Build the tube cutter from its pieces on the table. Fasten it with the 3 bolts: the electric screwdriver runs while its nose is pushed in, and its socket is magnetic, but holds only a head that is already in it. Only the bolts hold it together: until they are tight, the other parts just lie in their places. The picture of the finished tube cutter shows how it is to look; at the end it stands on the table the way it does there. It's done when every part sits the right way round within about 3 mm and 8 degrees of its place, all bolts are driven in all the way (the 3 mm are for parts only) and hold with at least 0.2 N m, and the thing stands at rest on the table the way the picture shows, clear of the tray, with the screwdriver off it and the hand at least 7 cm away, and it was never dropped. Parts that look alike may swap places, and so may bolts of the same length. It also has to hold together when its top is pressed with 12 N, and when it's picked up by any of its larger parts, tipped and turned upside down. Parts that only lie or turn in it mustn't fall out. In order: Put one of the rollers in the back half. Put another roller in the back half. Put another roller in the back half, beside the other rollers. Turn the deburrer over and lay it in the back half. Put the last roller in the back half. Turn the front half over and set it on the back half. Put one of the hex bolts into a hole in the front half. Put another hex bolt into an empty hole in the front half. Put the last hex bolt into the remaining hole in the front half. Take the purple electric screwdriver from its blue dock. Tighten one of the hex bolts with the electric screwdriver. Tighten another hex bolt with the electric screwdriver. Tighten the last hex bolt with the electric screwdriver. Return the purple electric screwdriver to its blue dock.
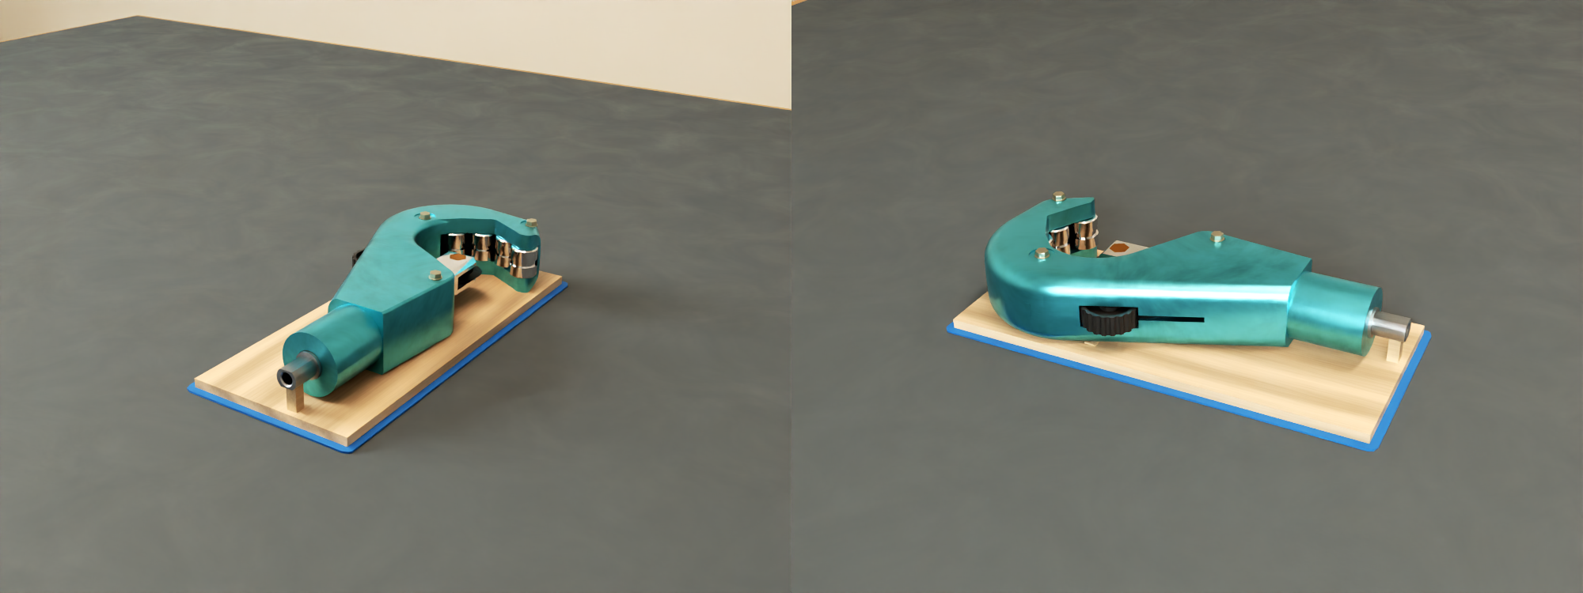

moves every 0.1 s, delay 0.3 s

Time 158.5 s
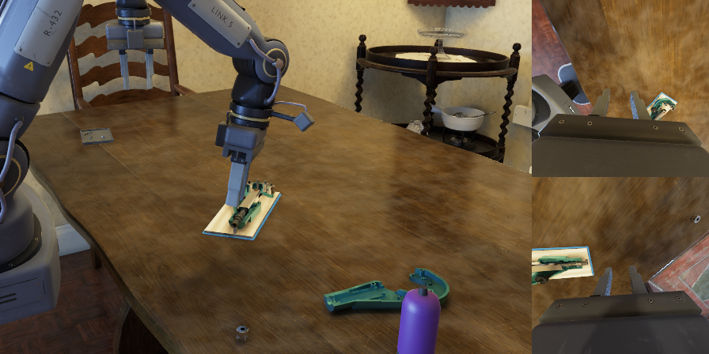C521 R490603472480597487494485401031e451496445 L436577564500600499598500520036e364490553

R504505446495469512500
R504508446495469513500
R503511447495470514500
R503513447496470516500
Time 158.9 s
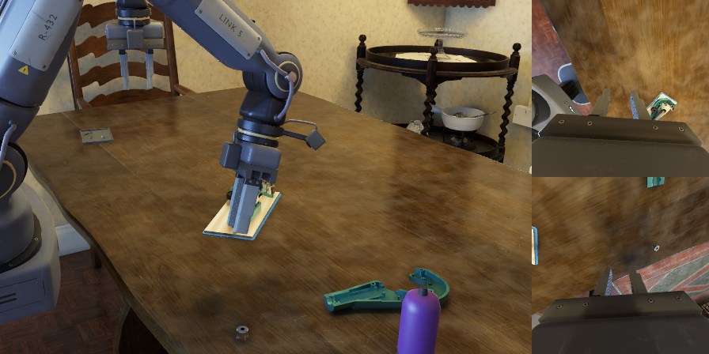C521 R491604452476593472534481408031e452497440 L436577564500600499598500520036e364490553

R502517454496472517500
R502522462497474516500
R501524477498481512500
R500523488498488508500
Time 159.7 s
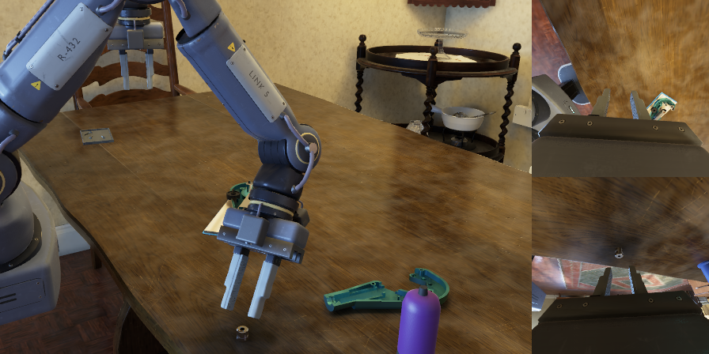C521 R493619421471579446588500453031e466507438 L436577564500600499598500520036e364490553

hold
hold
hold
hold
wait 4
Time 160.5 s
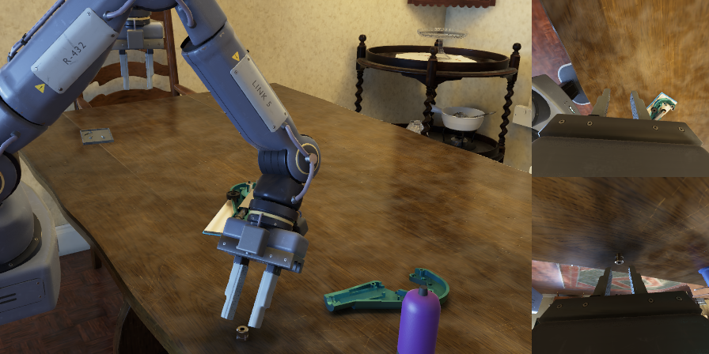C521 R493621421471579446588500453031e468509439 L436577564500600499598500520036e364490553

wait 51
R500500500
R499502501
R499505501
R498507501
R499507500
R499505500500500499500
R499503500
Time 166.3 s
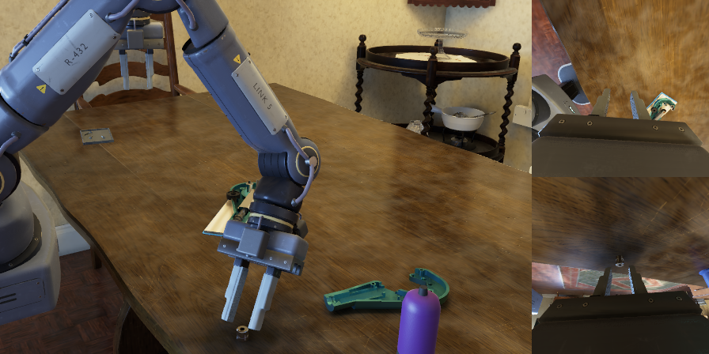C521 R493623421471579446588500453031e469511440 L436577564500600499598500520036e364490553

R499501500
hold
R499499499500500500470
hold
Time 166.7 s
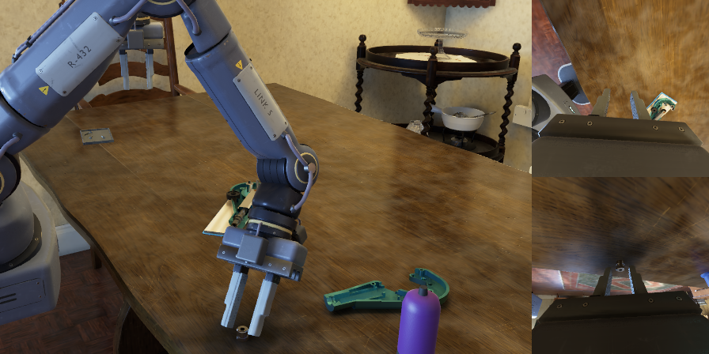C521 R493625421472579446588500453031e470512440 L436577564500600499598500520036e364490553

R499499500
hold
hold
hold
hold
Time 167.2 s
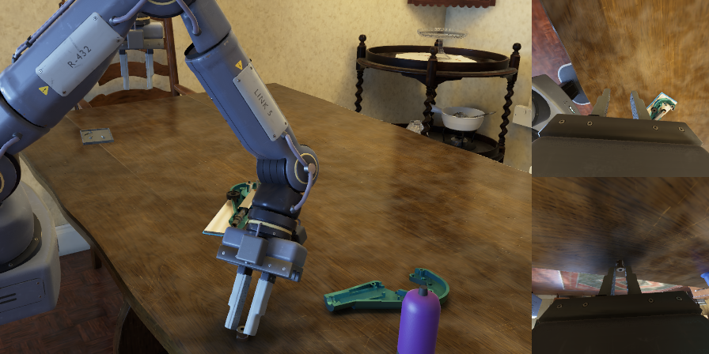C521 R493625421472579446588500453015e470512440 L436577564500600499598500520036e364490553

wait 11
R499497500
R499491500
R500483503501497500500
R500474508504492501500
R501470519508487501500
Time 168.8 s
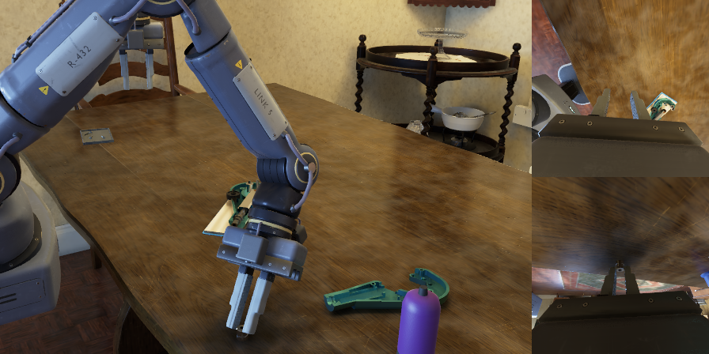C521 R493624421472579446588500453014e469511440 L437577564500600499598500520036e364490553

R502470533510482501500
R502476544510479501500
R501482549510477501500
R501485552509477500500
